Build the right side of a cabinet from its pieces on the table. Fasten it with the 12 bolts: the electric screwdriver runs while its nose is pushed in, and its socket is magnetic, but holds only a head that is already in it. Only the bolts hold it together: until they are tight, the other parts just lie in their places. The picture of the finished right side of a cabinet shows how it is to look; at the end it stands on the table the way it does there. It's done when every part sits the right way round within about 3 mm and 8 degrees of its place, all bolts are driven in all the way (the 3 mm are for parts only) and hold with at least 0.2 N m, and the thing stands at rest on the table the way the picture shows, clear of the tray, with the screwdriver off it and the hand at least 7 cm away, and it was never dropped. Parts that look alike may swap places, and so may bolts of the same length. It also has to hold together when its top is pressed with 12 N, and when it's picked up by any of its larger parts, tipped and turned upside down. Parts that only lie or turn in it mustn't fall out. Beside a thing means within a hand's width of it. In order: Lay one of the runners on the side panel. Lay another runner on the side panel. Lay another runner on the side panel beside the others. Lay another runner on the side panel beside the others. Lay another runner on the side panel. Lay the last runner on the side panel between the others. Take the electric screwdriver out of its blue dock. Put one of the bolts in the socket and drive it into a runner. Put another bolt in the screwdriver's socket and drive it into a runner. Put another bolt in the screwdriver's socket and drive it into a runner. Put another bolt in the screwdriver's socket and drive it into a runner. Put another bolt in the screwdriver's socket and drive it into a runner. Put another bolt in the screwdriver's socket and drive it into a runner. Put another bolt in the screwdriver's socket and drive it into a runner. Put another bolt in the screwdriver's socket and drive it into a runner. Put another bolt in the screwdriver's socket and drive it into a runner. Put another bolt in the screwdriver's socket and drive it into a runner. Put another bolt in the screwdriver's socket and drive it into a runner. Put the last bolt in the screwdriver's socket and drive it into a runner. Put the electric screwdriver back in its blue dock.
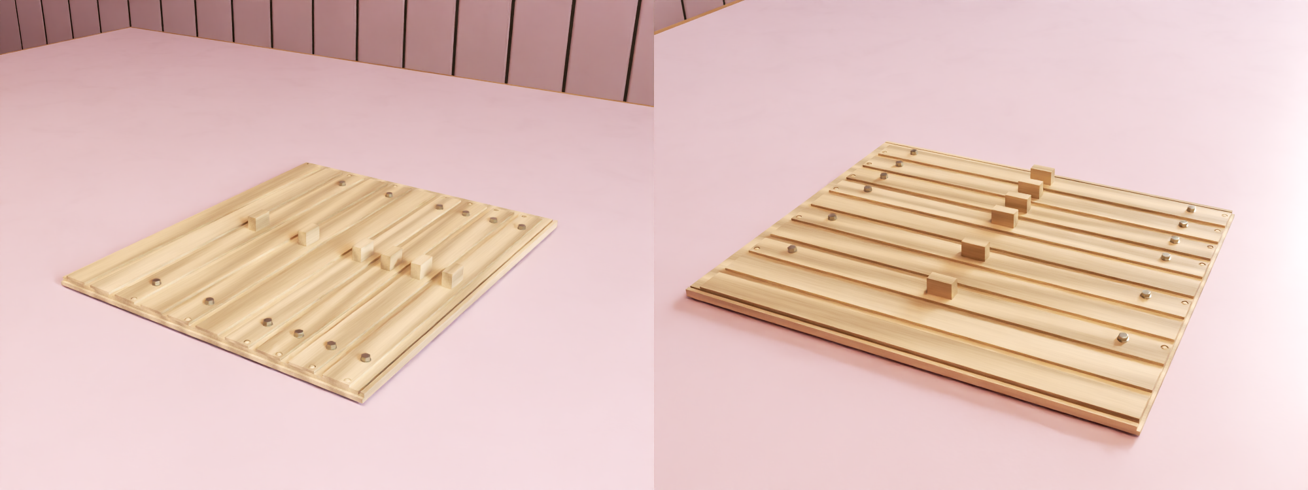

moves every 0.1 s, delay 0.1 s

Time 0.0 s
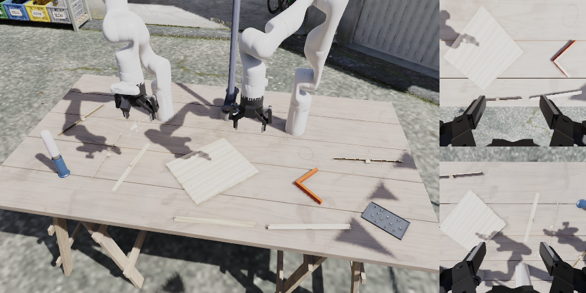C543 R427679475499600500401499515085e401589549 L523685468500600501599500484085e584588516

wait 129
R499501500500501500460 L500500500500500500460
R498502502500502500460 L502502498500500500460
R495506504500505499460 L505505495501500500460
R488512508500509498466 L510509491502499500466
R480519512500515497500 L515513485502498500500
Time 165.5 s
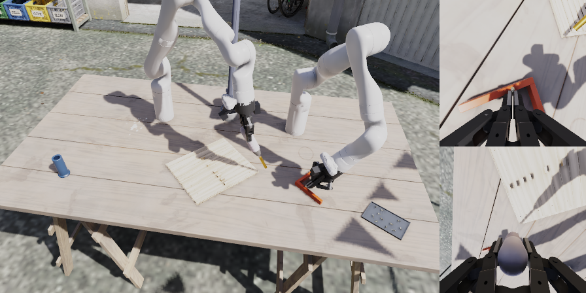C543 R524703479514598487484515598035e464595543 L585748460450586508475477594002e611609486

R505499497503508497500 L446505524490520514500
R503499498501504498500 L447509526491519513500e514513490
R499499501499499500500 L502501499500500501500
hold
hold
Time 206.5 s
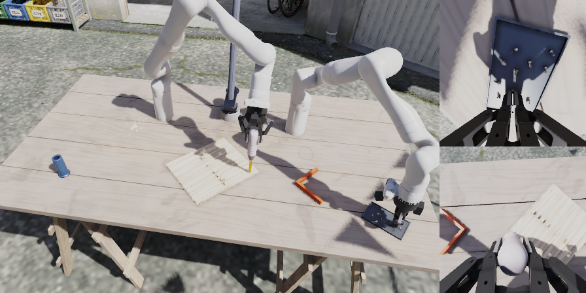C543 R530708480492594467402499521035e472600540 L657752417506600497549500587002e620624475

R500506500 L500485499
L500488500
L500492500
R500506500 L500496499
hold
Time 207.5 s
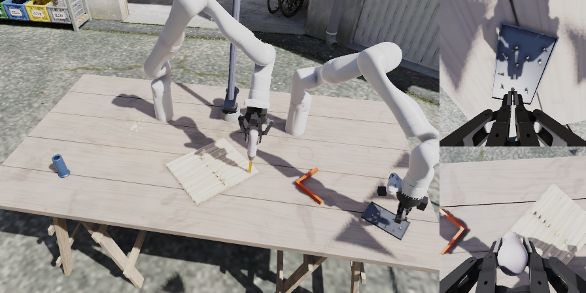C543 R530709480492594467402499521035e472600539 L657746417506600496549500587002e619622476

hold
hold
hold
hold
hold
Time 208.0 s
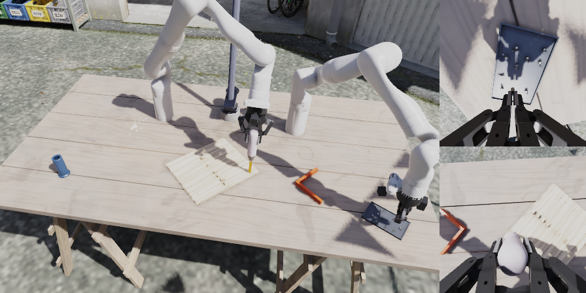C543 R530709480492594467402499521035e472600539 L657746417506600496549500587002e619622476

R500505500
hold
hold
hold
hold
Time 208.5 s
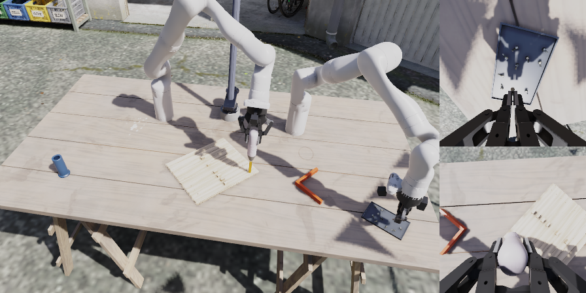C543 R530709480492594467402499521035e472600539 L657746417506600496549500587002e620622476

hold
hold
hold
hold
hold
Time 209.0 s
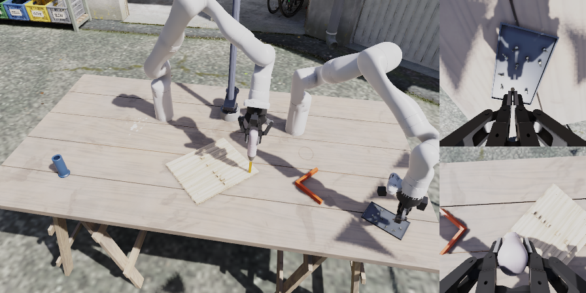C543 R530709480492594467402499521035e472600539 L657746417506600496549500587002e620622476

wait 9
R500504500 L499500501
R500501500 L498499502e495499499
R499498501 L494499504500499501500
R497498501499500498500 L486497507501499503500
R495500501499500496500 L478497512501498505500
R492500500499500494500 L468497518501497507500
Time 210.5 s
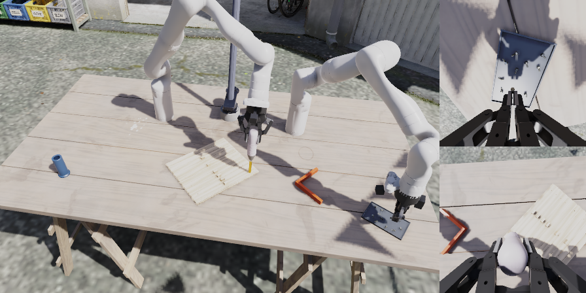C543 R529708481494594466402501521035e470598541 L653745419504600497548501588002e617619478

R490500501499500493500 L461497523502496510500
R488500502498500492500 L456495526503496511500
R487500502498500491500 L454493527503496511500
R486501502498501490500 L451494528503495511500e494484514
R487501501499501491500 L451495527503495512500
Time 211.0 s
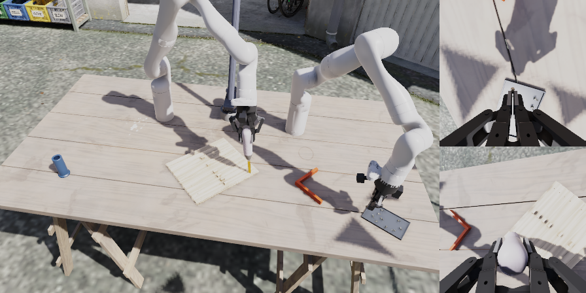C543 R522708482508593464403516520035e457592545 L631743432487599501541505591002e615610486

R488502501499500492500 L450495526503496512500
R488503501498500492500 L452495526503496511500
R488503502498500492500 L452495527504496511500
R490502501499501493500 L452497529504496512500e498492509
R492501500499501495500 L452498528504496512500
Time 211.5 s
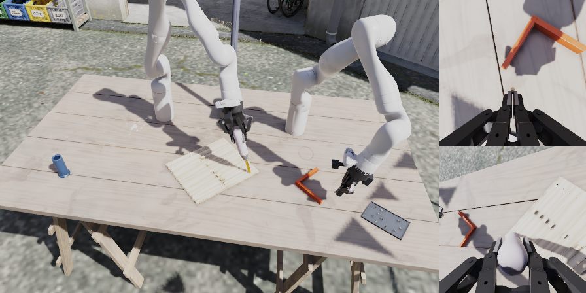C543 R515710482522590462407531520035e448588548 L606740446467594504532507595002e614605492

R494499502498500496500 L452498527504496512500
R496498499500500497500 L453498526504496511500
R496496499500500497500 L453499526504496511500
R498494500 L454500526505496511500
R498493501 L455503525505496511500
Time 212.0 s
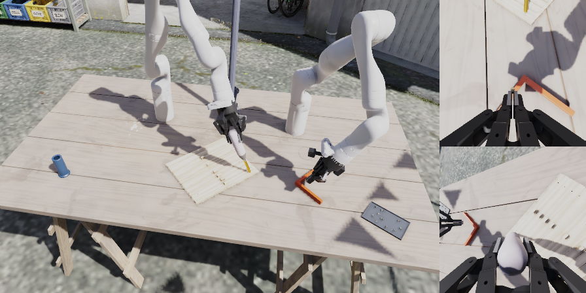C543 R512710483527588461409537520035e444587550 L580739460449585508523505597002e615603494

R499493501 L458509524504496510500e507510490
R500494500500501499500 L461515523504497509500
R501493499501503499500 L466517519503497508500
R502490499503505498500 L473516514503498506500
R505488499506510496500 L482511509502499504500
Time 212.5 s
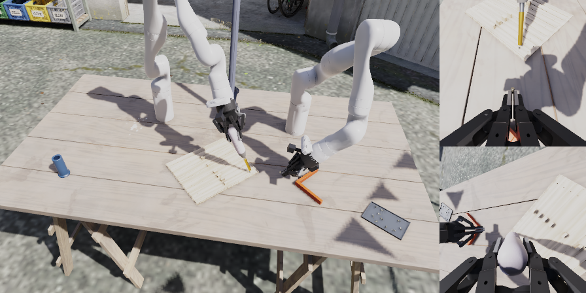C543 R512707483527588461410538523035e442586551 L560745472435575511517501599002e620611487

R507490498509515495500 L489506505501499502500
R510493496512521494500 L494502502
R512496495514525494500 L498499501
R513498496514528494500 L500499500
R514499496515529494500
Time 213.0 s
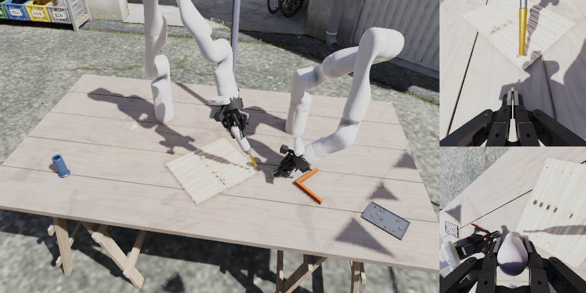C543 R517703481524593471429537559035e446588546 L555747474433574511516500599002e621613485

R514500495515530494500e520509488
R513500495514530495500
R513500496513528497500
R512499496511525498500
R509499496509520499500
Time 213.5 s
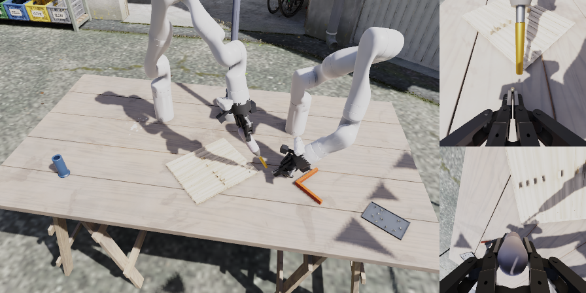C543 R523704479519597484474521594035e457594540 L555747474433574511516500599002e621613485

R507498497506515499500
R504498498503509499500
R502498500502504499500
hold
R500499500
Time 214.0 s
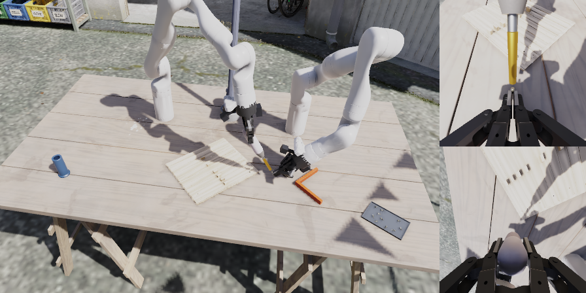C543 R526703478517598489493512599035e460596538 L555747474433574511516500599002e621613485

hold
hold
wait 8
L499499500
L497498501
L496497501
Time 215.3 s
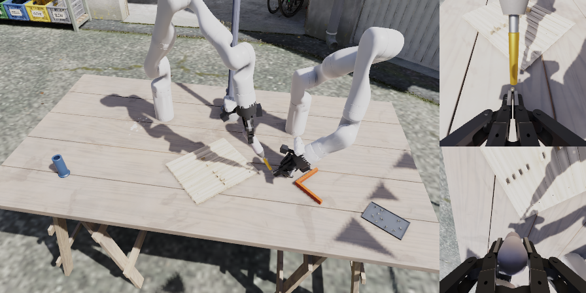C543 R526703478517598489493512599035e460596538 L555747474433574511516500599002e621613485

L496497501
L498496501
L499495501
L500495500
L501496499
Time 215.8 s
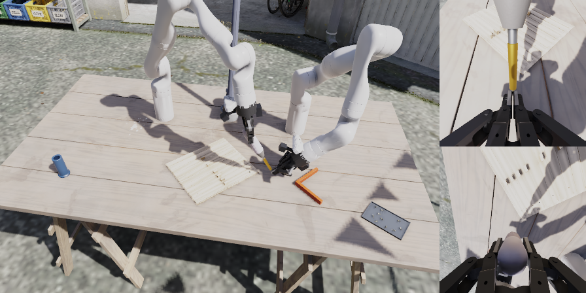C543 R526704478517598489493512599035e460596538 L554745474433574511516500599002e619611487

L501497499
hold
L499498500
L499498500
L499498501
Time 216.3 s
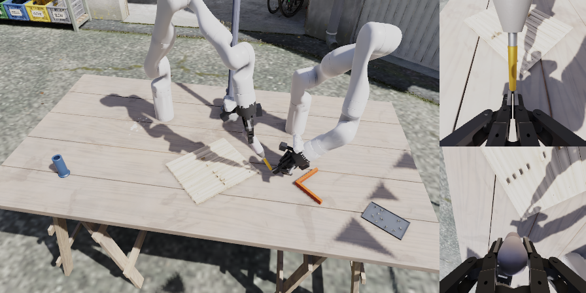C543 R526703478517598489493513599035e459595538 L554744474433574511516500599002e619610488

hold
hold
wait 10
R500500500499498500500
R500500500496494501500 L499499500
R500500500492488501500
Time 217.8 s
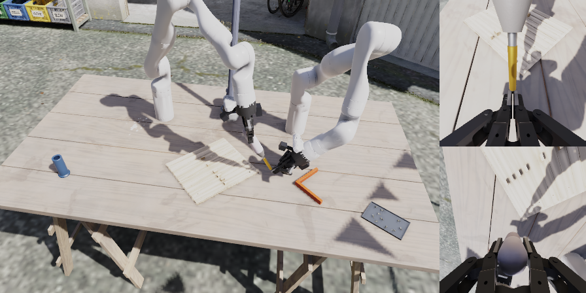C543 R526703478518598488491514599035e459595539 L554744474434574511516500599002e619610488

R501500499488480502500
R500500499485474502500
R500500499483471503500
R500500499482470503500
R501500499483470503500
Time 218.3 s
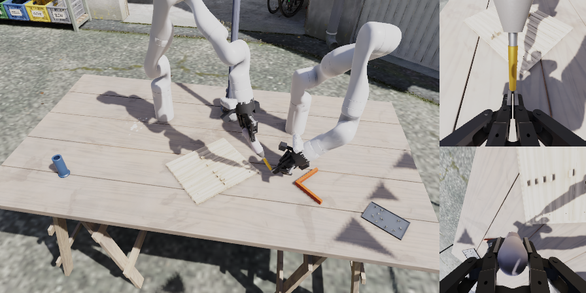C543 R526703478522593472451536580035e454591545 L554744474434574511516500599002e619610488

R500500499483470502500
R500500499482470502500
R501498499482470503500
R502498499482470503500
R500499499487478502500
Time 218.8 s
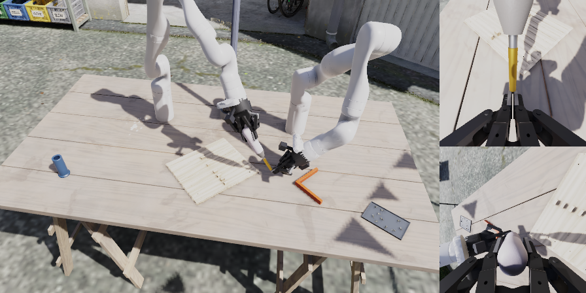C543 R526703478538583460418550527035e445588547 L554744474433574511516500599002e619610488

R501498500496493501500
R501498500501503500500
hold
hold
hold
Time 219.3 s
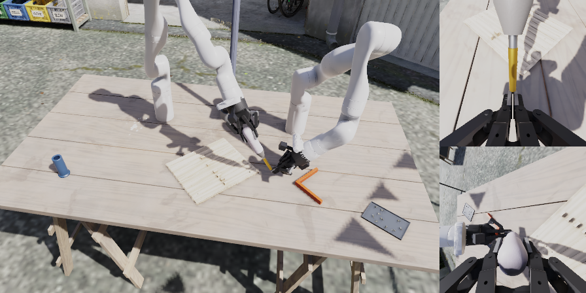C543 R526703478541581459415551515035e444588547 L554744474433574511516500599002e619610488

hold
hold
hold
hold
hold
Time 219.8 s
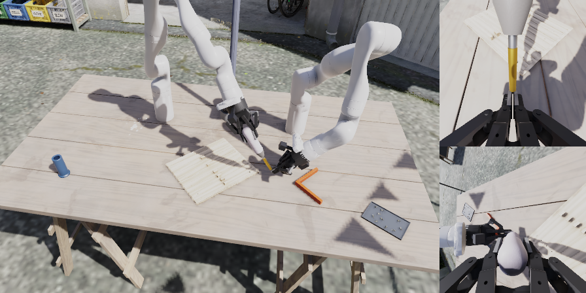C543 R526703478541581459415551515035e445588547 L554744474433574511516500599002e619610488

hold
hold
L499498500
L498497500
R501499500497496500500
R501500500494489501500
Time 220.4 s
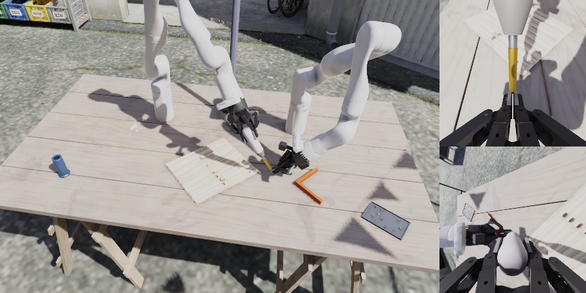C543 R526703478541581459415551515035e444588547 L553743474434574511516500599002e618609488

R501501500494489500500 L499498501
L498499501500500501514
L498499501500500501508
hold
hold
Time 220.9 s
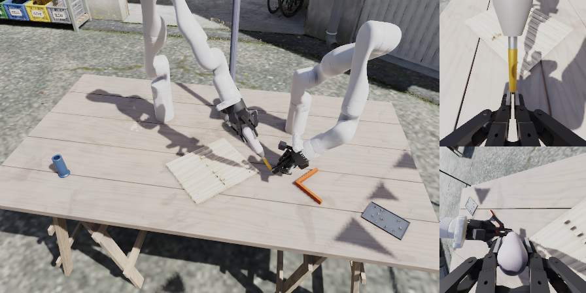C543 R527703478545579459413550502035e442588545 L553743475433573511516500599014e619609488

hold
L503500499
R500498500 L505501499
L510502498
L514503498
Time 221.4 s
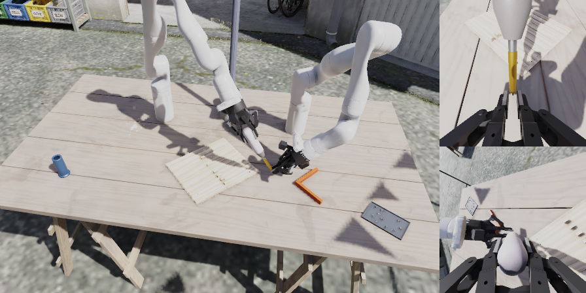C543 R527703478545579459414551502035e442588545 L554743474433573511516500599014e620610488

L513503498
L509502499
R500499500 L505501499
hold
hold
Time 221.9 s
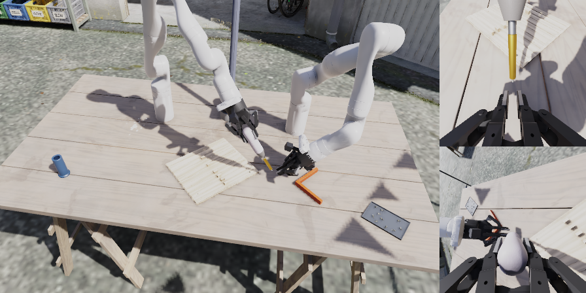C543 R527703478545579459414551502035e442588545 L559744474433573511516500599014e622610488

hold
hold
hold
hold
hold
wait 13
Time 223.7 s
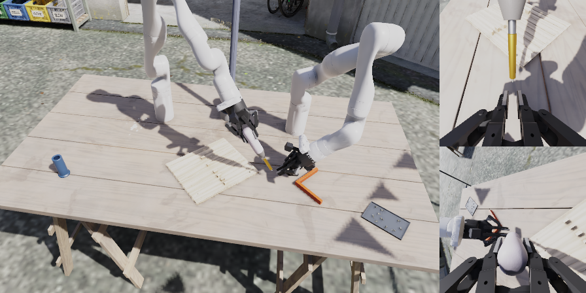C543 R527703478545579459414551502035e442588545 L559744474433573511516500599014e622610488

hold
hold
hold
hold
hold
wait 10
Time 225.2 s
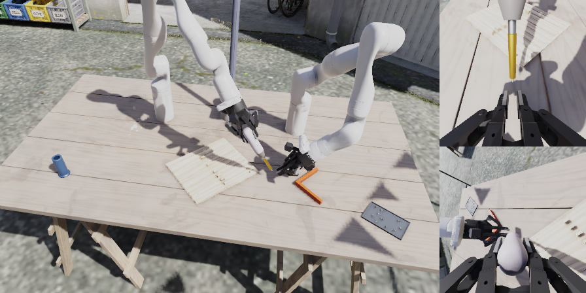C543 R527703478545579459414551502035e442588545 L559744474433573511516500599014e622610488

hold
hold
hold
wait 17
L500500500500500500495
R499498500 L502499499500501499500
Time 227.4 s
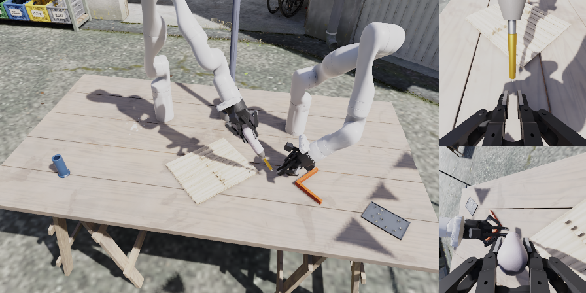C543 R527703478545579459414551502035e442588545 L559744474433573511516500599014e622610488

R497497500 L505498497499501499500
R493496503500501502500 L512494493498502497500
R488496506502503504500 L520492489497502496500
R481496511504505506500 L529490482495504494500e489486512
R474497514505507508500 L538492478494505492500
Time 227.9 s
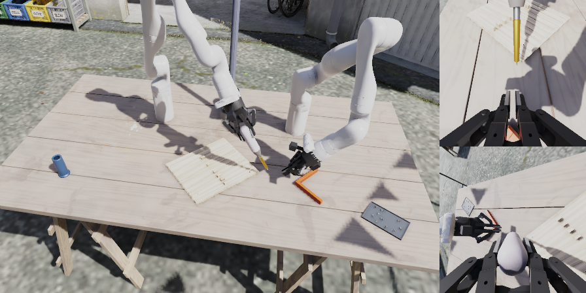C543 R522702480539583459411545507035e440587548 L567741469438578510520504598008e619606492

R471501516505508509500 L543494474493507490500
R474503515504507509500 L547498473493507489500
R479505511503506508500 L548500472493508489500
R487504507502504505500 L548501473494508488500
R494504504 L549501473494508488500e494502495
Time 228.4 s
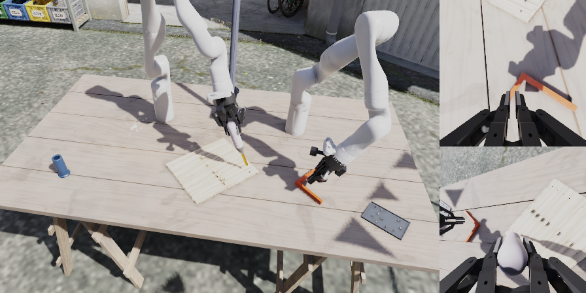C543 R510703487522590462407532520035e440585554 L592740455455589506534511594008e617604495

R498503502 L548501473494508488500
L548502472495508488500
L547503471495508488500
L548504470495508488500
L548505471495508488500
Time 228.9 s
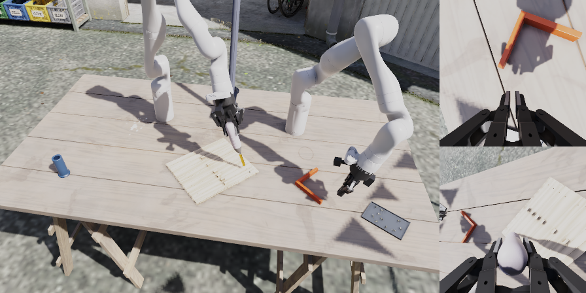C543 R509704487522590462407531520035e440585554 L617741440475597502549511586008e617607491

L547506472496508488500
L547505472496508488500e499512485
L547506472496508488500
L546506472496508488500
L542508476498507489500
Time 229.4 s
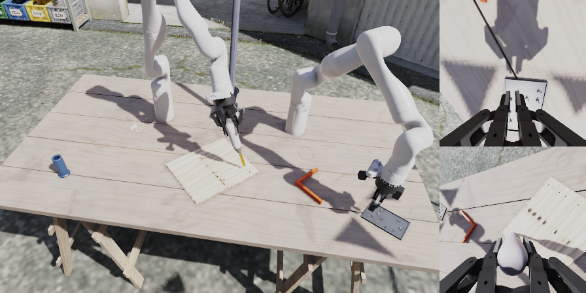C543 R509704487522590462407531520035e440585554 L642744425495600497563505577008e619614483

L535510480498506491500
L524510486498504493500
L516509492499502496500
L507506496499501498500
L503504498
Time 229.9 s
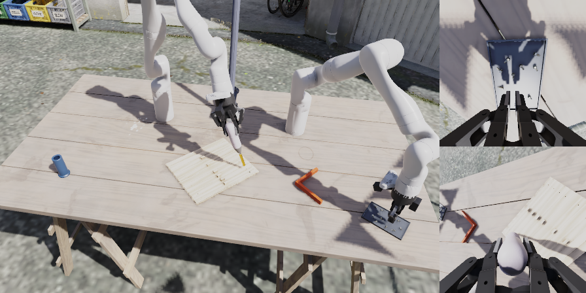C543 R509704487522590462407531520035e440585554 L654748419505600495569500573008e621620478

L500503500
hold
hold
hold
hold
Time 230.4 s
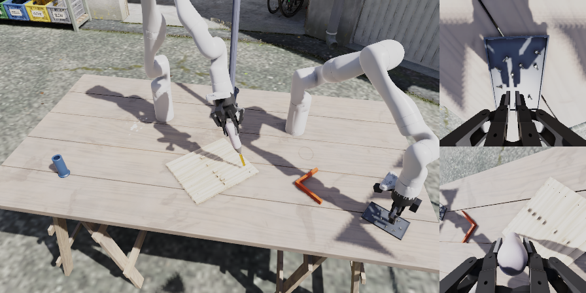C543 R509704487522590462407531520035e440585554 L654749419505600495569500573008e621620478

hold
hold
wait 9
R501501501 L499500501
R503504502e507501500 L497501502
R504506503 L494503505
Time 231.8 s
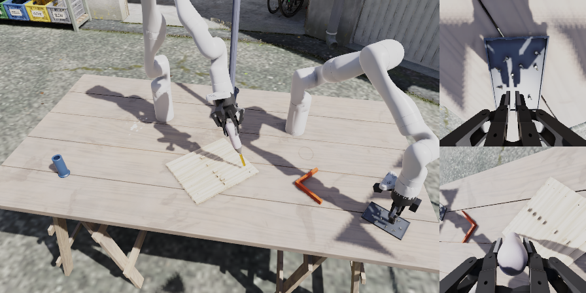C543 R510705487522590462407531520035e441585554 L654749419505600495569500573008e621620479

R504505503500500500500 L491505508
R502503501 L492506508
R501502500 L495505505e502499502
R500501499 L497506502
R500502499 L499506501
